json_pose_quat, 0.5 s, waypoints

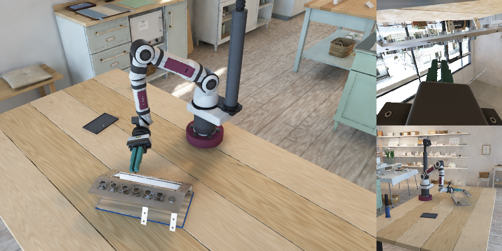R 433 53 148, 75 65 -11, -62 75 23, 6. Camera 838 678 850, -59 -55 -59, -68 73 0
{"arm": {"position": [0.433, 0.053, 0.148], "rotation": [0.594, -0.177, 0.723, 0.307], "gripper": 0.006}}

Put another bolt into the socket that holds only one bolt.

{"arm": {"position": [0.445, 0.119, 0.133], "rotation": [0.627, -0.207, 0.678, 0.324], "gripper": 0.005}}
